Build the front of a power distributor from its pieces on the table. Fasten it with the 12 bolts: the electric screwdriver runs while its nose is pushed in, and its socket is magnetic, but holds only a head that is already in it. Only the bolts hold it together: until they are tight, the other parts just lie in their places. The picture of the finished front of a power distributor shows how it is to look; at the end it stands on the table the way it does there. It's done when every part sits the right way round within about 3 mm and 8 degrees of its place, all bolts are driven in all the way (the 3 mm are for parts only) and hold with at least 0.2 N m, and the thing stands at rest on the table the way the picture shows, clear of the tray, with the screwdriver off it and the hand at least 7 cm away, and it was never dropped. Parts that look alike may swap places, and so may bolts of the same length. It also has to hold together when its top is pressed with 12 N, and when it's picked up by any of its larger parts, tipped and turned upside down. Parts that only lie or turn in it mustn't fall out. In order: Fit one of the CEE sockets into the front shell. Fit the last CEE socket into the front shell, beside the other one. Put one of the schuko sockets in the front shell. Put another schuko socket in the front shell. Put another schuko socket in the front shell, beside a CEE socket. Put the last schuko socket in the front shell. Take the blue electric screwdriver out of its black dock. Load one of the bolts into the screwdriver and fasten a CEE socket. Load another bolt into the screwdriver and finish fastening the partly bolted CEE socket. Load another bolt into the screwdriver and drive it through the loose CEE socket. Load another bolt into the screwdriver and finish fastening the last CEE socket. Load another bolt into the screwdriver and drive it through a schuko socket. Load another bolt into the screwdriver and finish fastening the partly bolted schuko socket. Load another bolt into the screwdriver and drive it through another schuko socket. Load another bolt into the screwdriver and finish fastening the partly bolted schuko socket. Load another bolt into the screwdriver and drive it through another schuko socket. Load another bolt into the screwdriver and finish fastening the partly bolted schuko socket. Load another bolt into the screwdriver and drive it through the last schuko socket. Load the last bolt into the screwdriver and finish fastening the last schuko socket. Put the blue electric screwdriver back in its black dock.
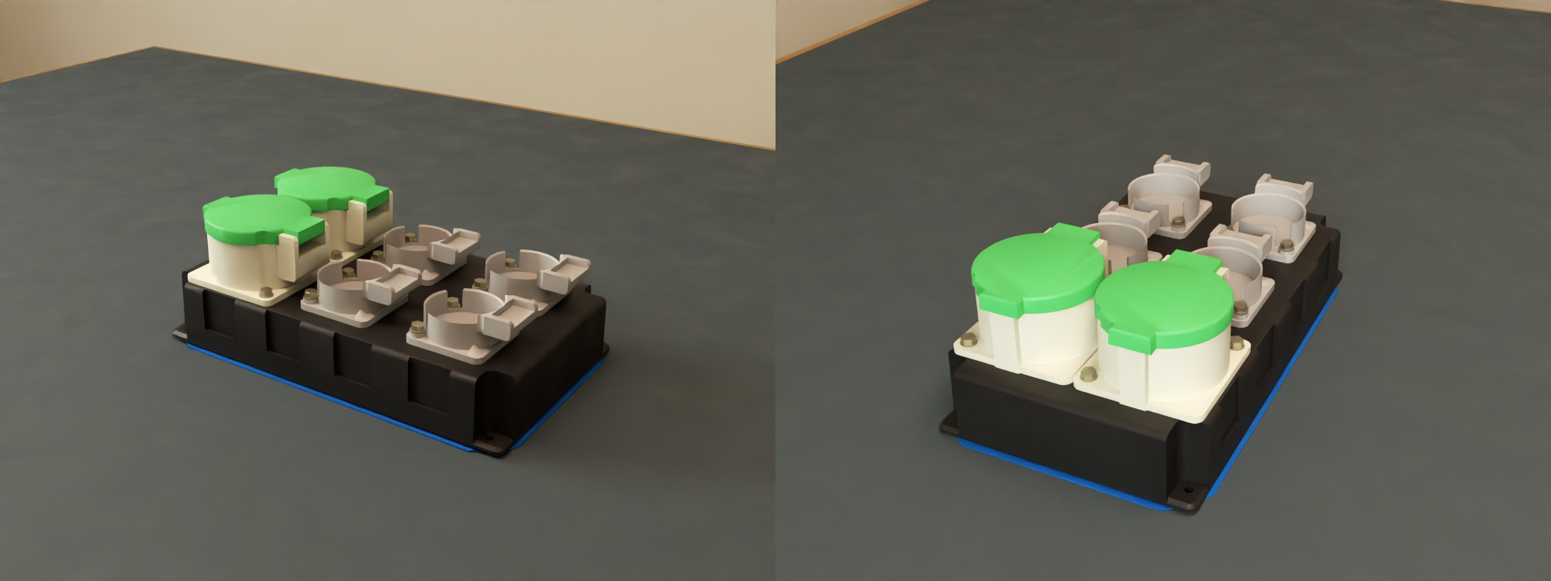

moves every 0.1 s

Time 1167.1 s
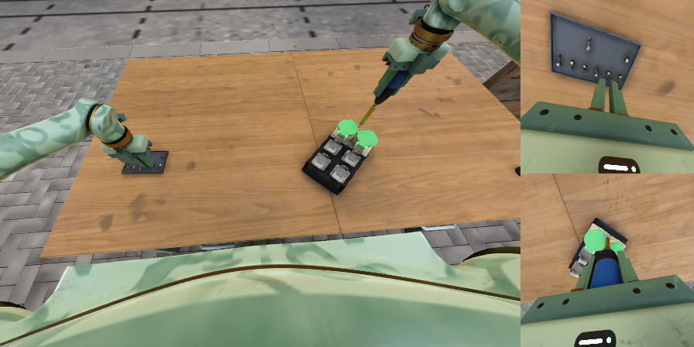C563 R588583352497600502599503510036e617537285 L400629319500600500600500508009e373553257

hold
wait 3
R500500499
R500503499
R500506499
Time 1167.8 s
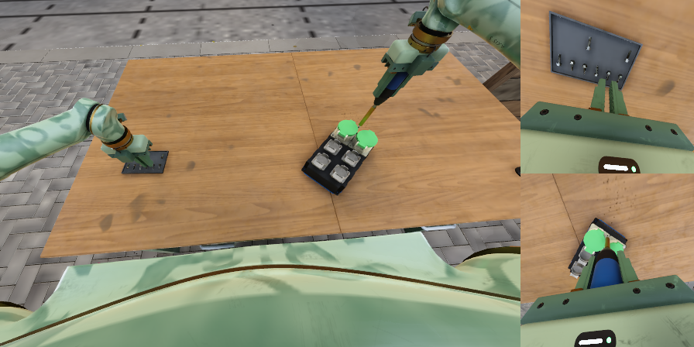C563 R588584352497600502599503510036e617538285 L400629319500600500600499508009e373553257

R500509499
R500510498
R500511498
R500510499
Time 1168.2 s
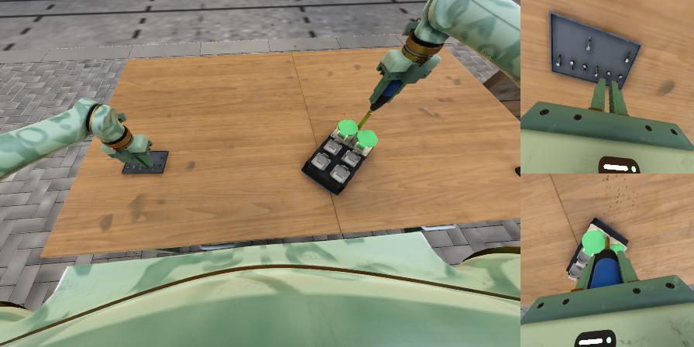C563 R588589352497600502599503510036e618540284 L400629319500600500600499508009e373553257

R500507500
R500504499
R500503498
R500503498
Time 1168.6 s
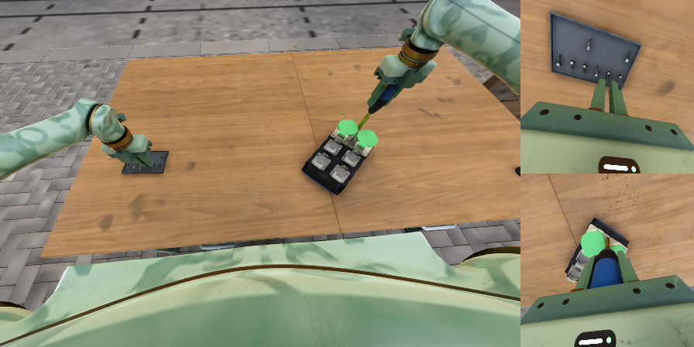C563 R588592351497600502599503510036e618541284 L400629319500600500600499508009e373553257

R500503499
R500501499
hold
R500499499
hold
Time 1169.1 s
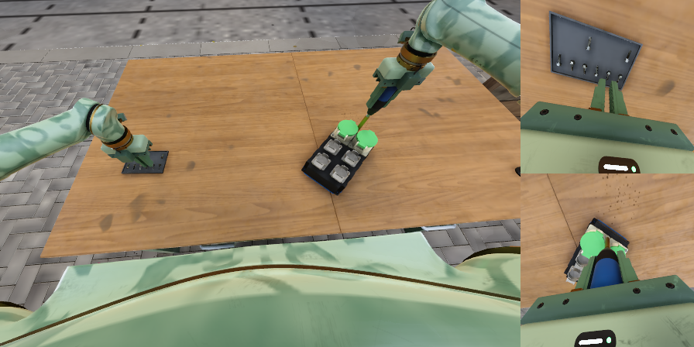C563 R588593351497600502599503510036e618542284 L400629319500600500600499508009e373553257

hold
R500498499
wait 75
R500501499
R500504499
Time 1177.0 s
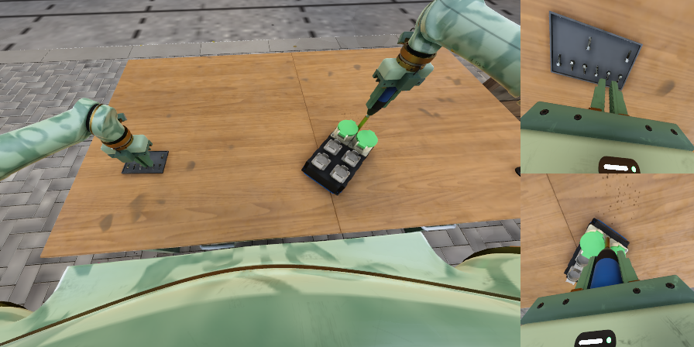C563 R588593351497600502599503510036e618542284 L400629319500600500600499508009e373553257

R500505499
R500506499
R500506499
hold
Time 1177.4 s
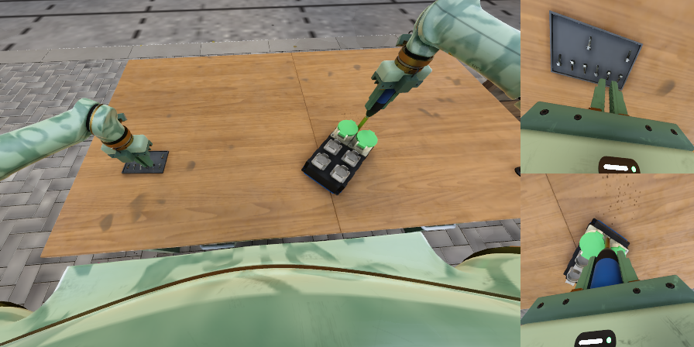C563 R588595352497600502599503510036e618542284 L401629319501600501600499508009e373553257

hold
hold
hold
R501505499
